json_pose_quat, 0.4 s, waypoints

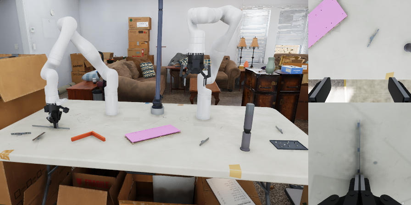R 384 -582 26, 0 0 -100, 100 -5 0, 0. L 488 240 327, 0 0 -100, 0 100 0, 85. Camera 1583 190 542, -95 -13 -28, -13 99 0
{"right": {"position": [0.384, -0.582, 0.026], "rotation": [0.002, -0.725, -0.689, 0.000], "gripper": 0.000}, "left": {"position": [0.488, 0.240, 0.327], "rotation": [0.001, -0.001, 1.000, -0.001], "gripper": 0.085}}

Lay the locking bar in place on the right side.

{"right": {"position": [0.386, -0.573, 0.059], "rotation": [0.003, -0.735, -0.678, -0.006]}, "left": {"position": [0.486, 0.228, 0.319], "rotation": [-0.014, -0.081, 0.996, -0.022]}}
